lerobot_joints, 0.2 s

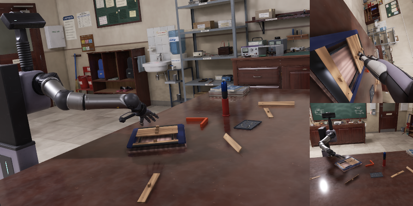R joints 110 121 71 67 -55 -63 -105, 242 -655 99, 28 -32 -91, 84 54 7, 30, tips 56 75 72, 28 114 87, 5 120 95, -18 116 88. Torso joints 727. Base. Camera -891 -1633 526, 75 63 -20, 62 -78 -11
{"j1.pos": 110.0, "j2.pos": 120.5, "j3.pos": 70.9, "j4.pos": 67.0, "j5.pos": -54.9, "j6.pos": -63.0, "j7.pos": -105.1, "grip.pos": 37, "thumb_x.pos": 56.0, "thumb_y.pos": 74.9, "thumb_z.pos": 72.1, "index_x.pos": 27.7, "index_y.pos": 114.3, "index_z.pos": 87.4, "middle_x.pos": 5.0, "middle_y.pos": 120.0, "middle_z.pos": 94.8, "ring_x.pos": -18.1, "ring_y.pos": 115.5, "ring_z.pos": 88.3, "t1.pos": 727.4, "forward.pos": 0.0, "left.pos": 0.0, "turn_left.pos": 0.0}

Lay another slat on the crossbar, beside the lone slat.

{"j1.pos": 107.6, "j2.pos": 120.8, "j3.pos": 75.1, "j4.pos": 68.4, "j5.pos": -55.8, "j6.pos": -64.6, "j7.pos": -102.8, "grip.pos": 20, "thumb_x.pos": 51.0, "thumb_y.pos": 77.9, "thumb_z.pos": 71.1, "index_x.pos": 25.7, "index_y.pos": 101.3, "index_z.pos": 97.4, "middle_x.pos": 5.0, "middle_y.pos": 105.0, "middle_z.pos": 103.8, "ring_x.pos": -16.1, "ring_y.pos": 102.5, "ring_z.pos": 97.3, "t1.pos": 727.4, "forward.pos": 0.0, "left.pos": 0.0, "turn_left.pos": 0.0}
